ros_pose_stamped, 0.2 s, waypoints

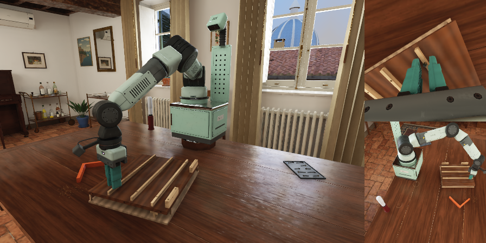R 594 37 67, 1 1 -100, -11 -99 -1, 17. Camera 928 534 406, -80 -55 -24, -57 82 -1
pose: {position: {x: 0.5941, y: 0.0370, z: 0.0674}, orientation: {x: -0.998, y: 0.057, z: -0.002, w: 0.005}}
gripper: {position: 0.0170}

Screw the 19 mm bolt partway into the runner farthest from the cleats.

pose: {position: {x: 0.5942, y: 0.0370, z: 0.0674}, orientation: {x: -1.000, y: 0.005, z: -0.002, w: 0.005}}
